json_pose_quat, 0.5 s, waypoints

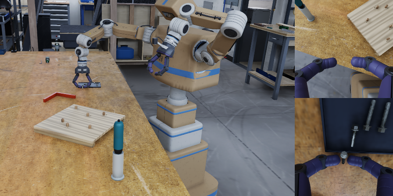R 442 -426 761, 5 13 -99, -92 39 0, 11, tips 0 -14 130, 0 13 130. L 428 321 1058, 53 0 -85, 0 -100 0, 23, tips 0 20 130, 0 -19 131. Base. Camera 1189 1385 1440, -53 -77 -35, -83 55 5
{"right": {"position": [0.442, -0.426, 0.761], "rotation": [0.057, -0.549, 0.833, 0.038], "gripper": 0.011, "thumb": [0.000, -0.014, 0.130], "index": [0.000, 0.013, 0.130]}, "left": {"position": [0.428, 0.321, 1.058], "rotation": [0.001, 0.961, 0.001, 0.276], "gripper": 0.023, "thumb": [0.000, 0.020, 0.130], "index": [0.000, -0.019, 0.131]}, "base": [0.000, 0.000, 0.000]}

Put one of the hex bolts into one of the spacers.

{"right": {"position": [0.442, -0.427, 0.757], "rotation": [0.057, -0.549, 0.833, 0.040], "index": [0.000, 0.013, 0.131]}, "left": {"position": [0.428, 0.321, 1.057]}}
